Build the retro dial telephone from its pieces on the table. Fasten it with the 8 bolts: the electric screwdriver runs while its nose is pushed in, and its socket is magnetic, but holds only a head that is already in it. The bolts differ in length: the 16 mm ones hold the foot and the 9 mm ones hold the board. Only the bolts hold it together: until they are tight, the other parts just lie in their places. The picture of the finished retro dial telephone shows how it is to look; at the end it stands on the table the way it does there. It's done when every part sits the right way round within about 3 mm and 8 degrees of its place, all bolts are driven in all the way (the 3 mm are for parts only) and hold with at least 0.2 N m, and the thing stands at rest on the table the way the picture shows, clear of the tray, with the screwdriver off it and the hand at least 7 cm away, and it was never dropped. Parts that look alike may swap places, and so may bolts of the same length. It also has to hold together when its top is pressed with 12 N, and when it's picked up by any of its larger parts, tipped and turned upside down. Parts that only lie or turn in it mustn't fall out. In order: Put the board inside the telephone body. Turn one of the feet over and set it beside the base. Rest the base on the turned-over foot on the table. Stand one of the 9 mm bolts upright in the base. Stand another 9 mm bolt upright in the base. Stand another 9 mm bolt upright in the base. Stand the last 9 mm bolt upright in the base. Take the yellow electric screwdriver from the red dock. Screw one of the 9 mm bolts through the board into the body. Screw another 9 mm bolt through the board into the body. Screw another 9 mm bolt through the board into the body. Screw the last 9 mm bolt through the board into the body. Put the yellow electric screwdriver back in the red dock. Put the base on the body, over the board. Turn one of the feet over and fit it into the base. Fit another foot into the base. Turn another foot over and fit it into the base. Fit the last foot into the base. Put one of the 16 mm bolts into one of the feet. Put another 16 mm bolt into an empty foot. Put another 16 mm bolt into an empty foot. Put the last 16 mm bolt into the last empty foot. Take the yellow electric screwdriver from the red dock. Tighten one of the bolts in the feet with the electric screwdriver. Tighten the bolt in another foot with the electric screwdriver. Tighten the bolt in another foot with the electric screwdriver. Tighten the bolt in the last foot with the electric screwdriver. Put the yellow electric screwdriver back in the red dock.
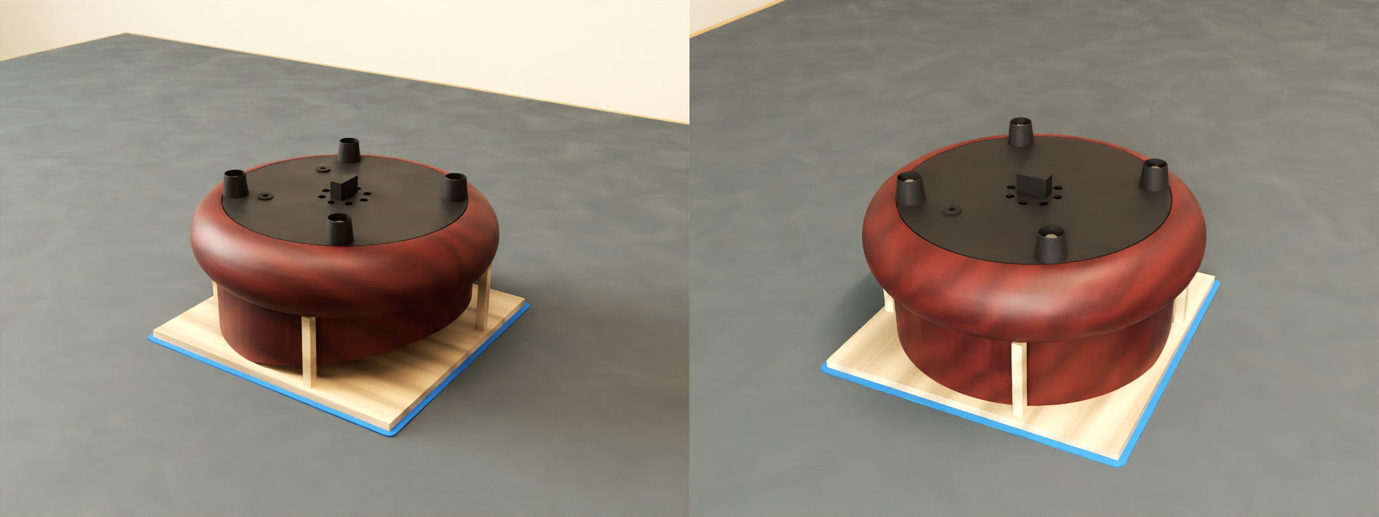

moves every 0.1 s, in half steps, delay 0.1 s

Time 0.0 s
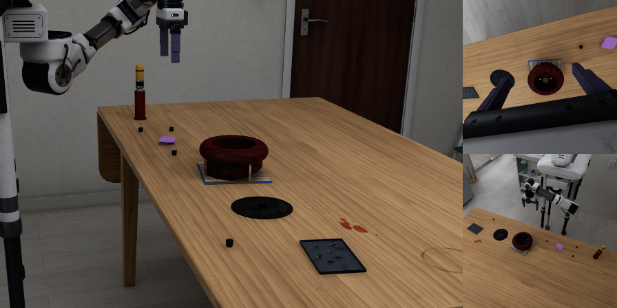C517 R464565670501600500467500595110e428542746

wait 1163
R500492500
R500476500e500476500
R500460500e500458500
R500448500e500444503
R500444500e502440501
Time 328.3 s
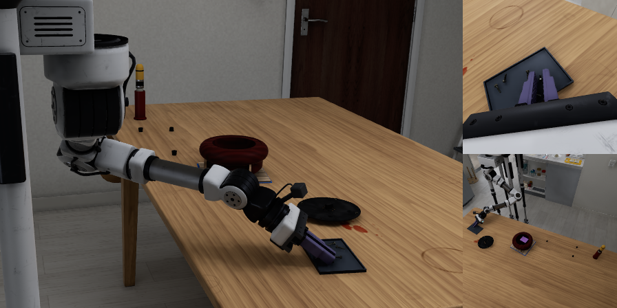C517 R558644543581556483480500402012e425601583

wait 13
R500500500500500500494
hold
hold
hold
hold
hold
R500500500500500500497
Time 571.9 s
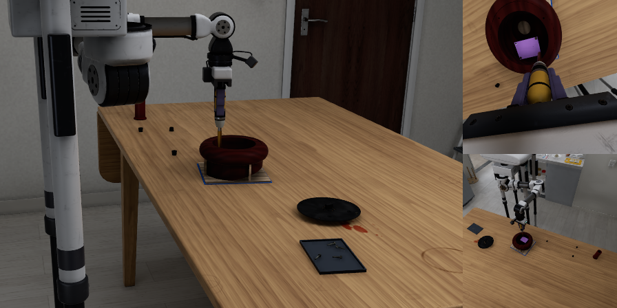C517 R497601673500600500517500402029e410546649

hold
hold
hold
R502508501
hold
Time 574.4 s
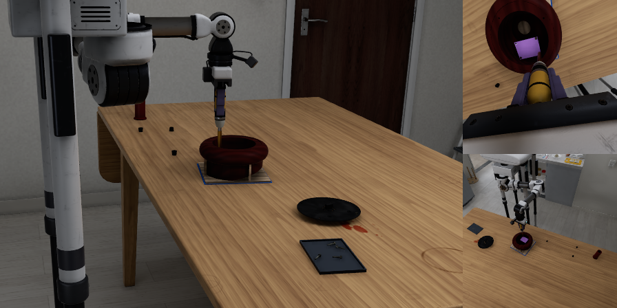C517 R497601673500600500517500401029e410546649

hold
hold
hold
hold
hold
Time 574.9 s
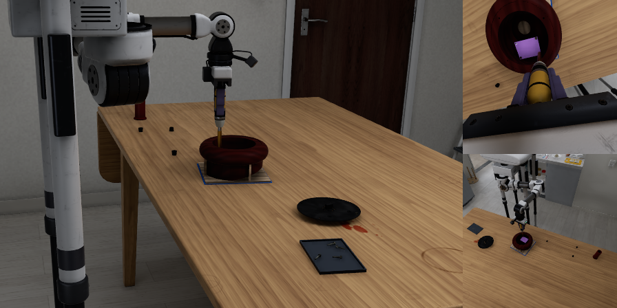C517 R497601673500600501517501401029e410546649

hold
hold
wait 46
R499502502
R500494503
R500488503
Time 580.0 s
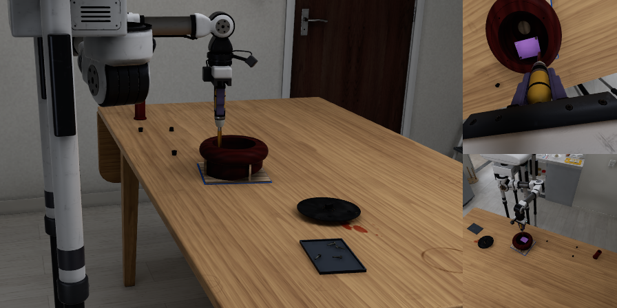C517 R497601673500600500517500401029e410546649

R499480502
R499466502
R498452499
R511448491
R533454471
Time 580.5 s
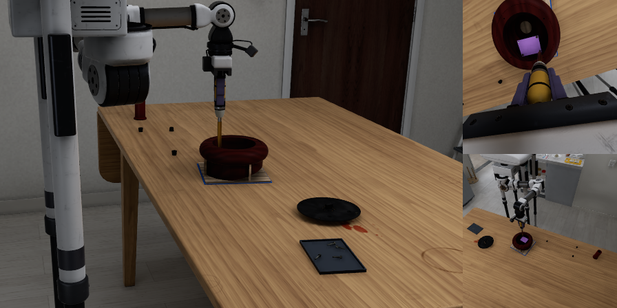C517 R498591673500600501517501401029e410541648

R556468451
R572482435
R578492428
R580498426
R578500428
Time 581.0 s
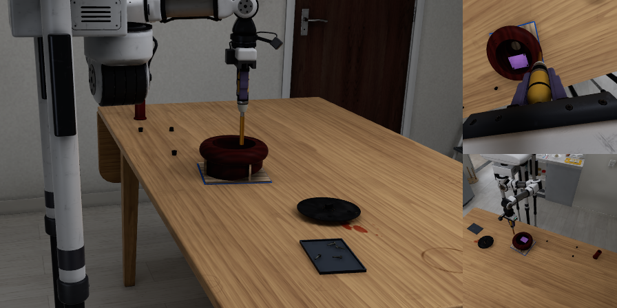C517 R516587656500600501517501401029e426536652

R580500429
R583498429
R583500429
R583502429
R581502427
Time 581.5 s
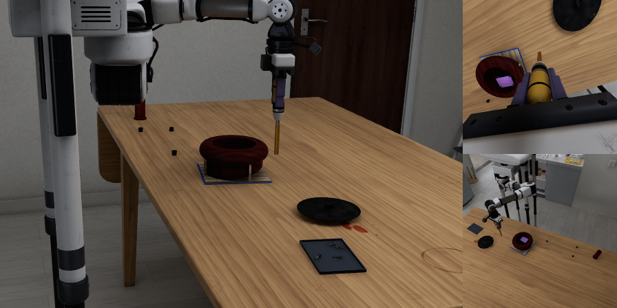C517 R538588638500600500517500401029e449533654

R581504427
R581508427
R578516428
R574526429
R573536431
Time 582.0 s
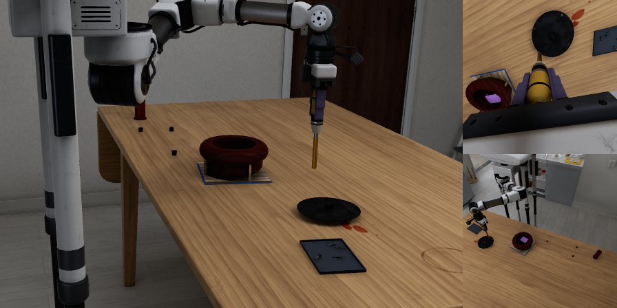C517 R560591618500600500517500401029e475533650

R572544432
R565548437
R558548445
R545542457
R524534478
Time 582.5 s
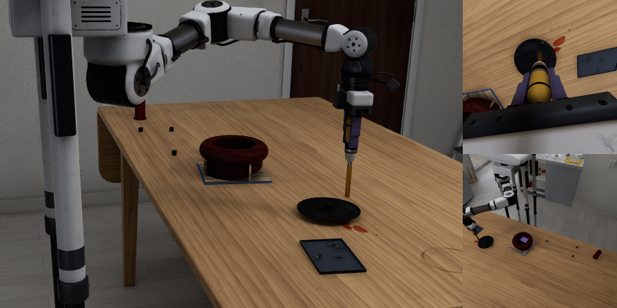C517 R576604603500600501516501401029e495539643

R508520494
R500508500
hold
hold
hold
hold
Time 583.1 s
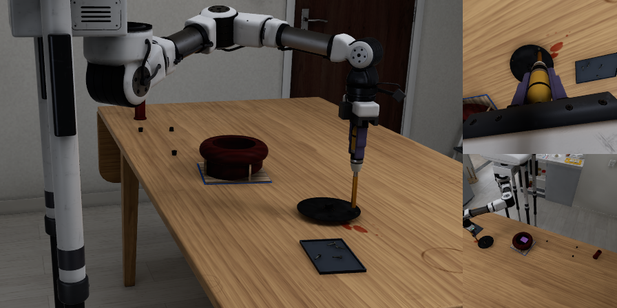C517 R577607602500600500516500401029e496540642

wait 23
R503500500
R509506502
R511512502
R510514501
R507510501
R502504501
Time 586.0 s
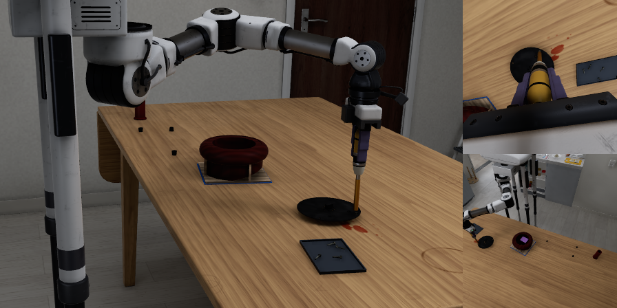C517 R579609602500600500517500401029e498542641

R500500500
hold
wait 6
R501498498
hold
hold
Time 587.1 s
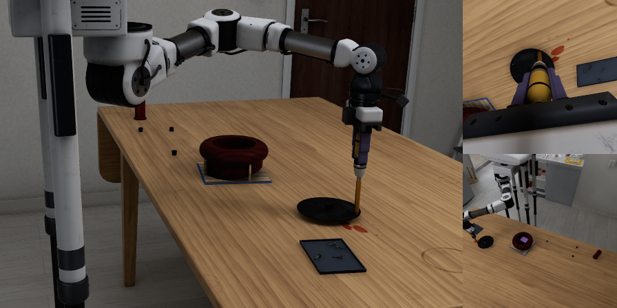C517 R580610602500600500516500401029e498542641

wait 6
R500500500
R500502500
R500504500500510500500
R499504502500526500500
R500502503500536500500
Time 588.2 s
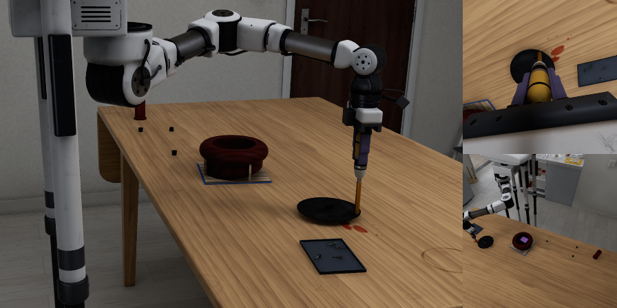C517 R580611602500600500508500400029e498543641

R500502503500538500500
R500500500500538500500
R500498500500540500500
R502498501500540500500
R502500501500538500500
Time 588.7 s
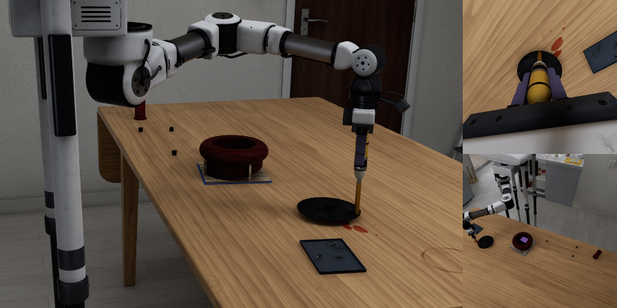C517 R580611603500600500472501404029e498544642

R500498500500538500500
R500498500500538500500
R500498500500538500500
R502498501500540500500
R502498501500540500500
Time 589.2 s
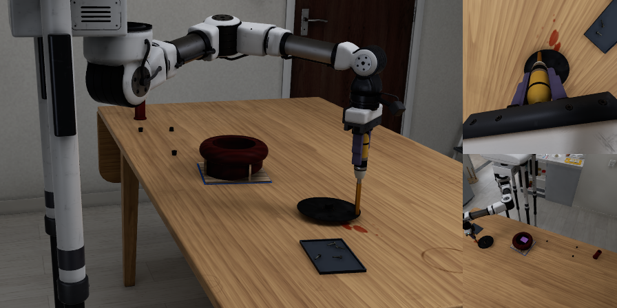C517 R580611603500600501440501420029e498546642

R502498501500538500500
R502498501500538500500
R502498501500538500500
R502498501500538500500
R502498501500538500500
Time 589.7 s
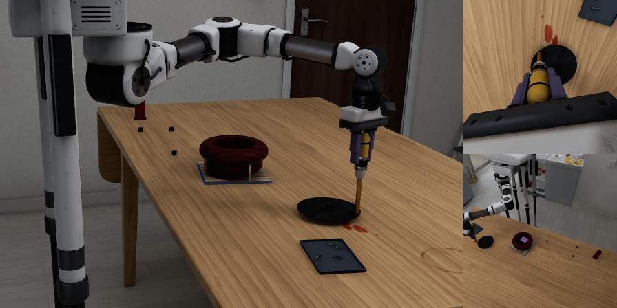C517 R580611603500600501416500446029e498547642

R502498501498540499500
R503498500498540499500
R503498500500538500500
R501498498500538500500
R501498498500528497500
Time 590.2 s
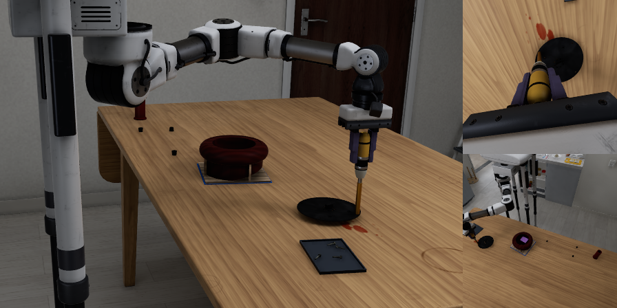C517 R581611603500600500402500480029e499548642

R500498500
R500498500498502499500
R500500500500500500500
hold
hold
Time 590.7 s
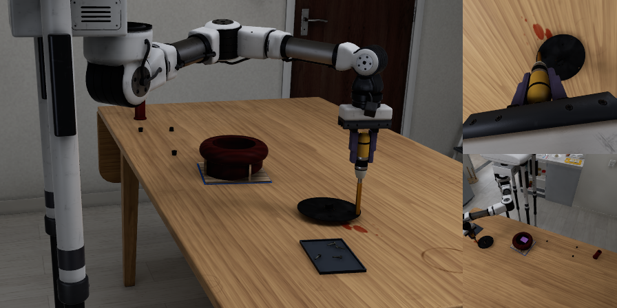C517 R581611603501600501401501486029e498548642

hold
hold
R500496500
R500490500
R500484500
R500480503
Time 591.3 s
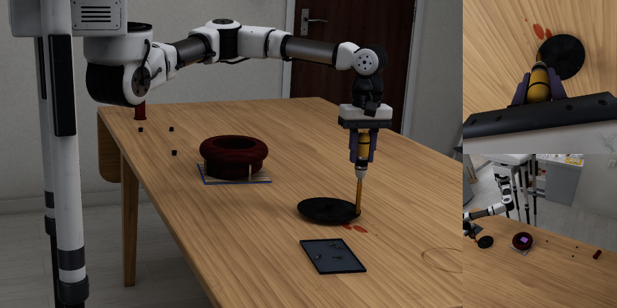C517 R581610603501600501401501486029e498547642

R499480507
R498482511
R497488513
R498492509
hold
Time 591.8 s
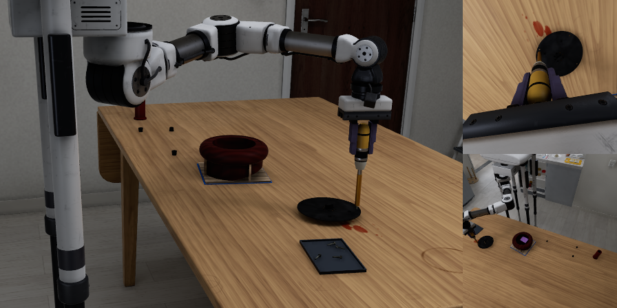C517 R580606606501600500401501485029e497546643

hold
hold
hold
hold
hold
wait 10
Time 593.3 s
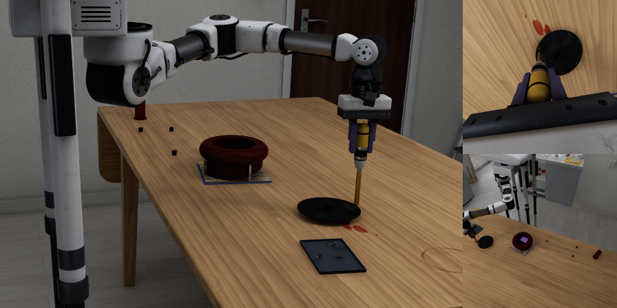C517 R580606606501600501401501485029e497546643

hold
hold
hold
hold
hold
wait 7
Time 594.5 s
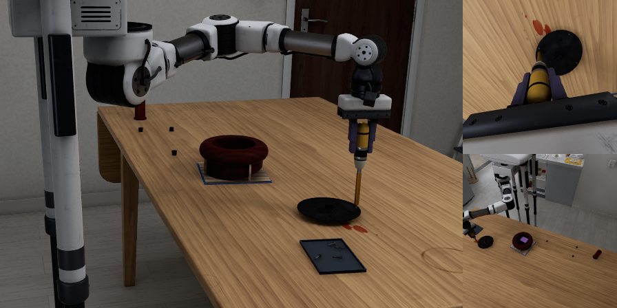C517 R580606606501600501401501485029e497546643

hold
hold
hold
hold
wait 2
R497496503
